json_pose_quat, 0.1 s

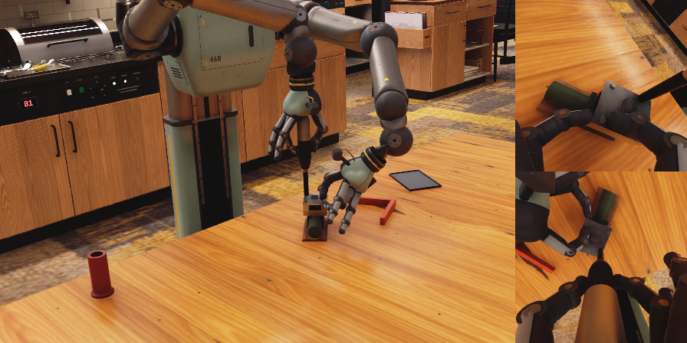R 483 -8 196, 0 0 -100, -22 -98 0, 24, tips 0 -22 144, 23 78 145, 0 20 145, -23 77 145. L 544 -3 69, -44 -62 -65, -89 36 27, 16, tips 0 17 128, 23 -102 129, 0 -17 131, -23 -103 129. Base. Camera 1766 -872 660, -82 47 -32, 51 86 -6
{"right": {"position": [0.483, -0.008, 0.196], "rotation": [0.001, 0.994, -0.109, -0.002], "gripper": 0.024, "thumb": [0.000, -0.022, 0.144], "index": [0.023, 0.078, 0.145], "middle": [0.000, 0.020, 0.145], "ring": [-0.023, 0.077, 0.145]}, "left": {"position": [0.544, -0.003, 0.069], "rotation": [0.402, 0.553, -0.720, 0.122], "gripper": 0.016, "thumb": [0.000, 0.017, 0.128], "index": [0.023, -0.102, 0.129], "middle": [0.000, -0.017, 0.131], "ring": [-0.023, -0.103, 0.129]}, "base": [0.000, 0.000, 0.000]}

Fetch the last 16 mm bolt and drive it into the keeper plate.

{"right": {"position": [0.484, -0.009, 0.188], "rotation": [0.003, 0.994, -0.109, -0.005], "gripper": 0.010, "thumb": [0.000, 0.004, 0.133], "middle": [0.000, -0.021, 0.121]}, "left": {"position": [0.544, -0.002, 0.060], "rotation": [0.401, 0.554, -0.719, 0.123], "gripper": 0.014, "thumb": [0.000, 0.015, 0.130], "middle": [0.000, -0.015, 0.131]}}
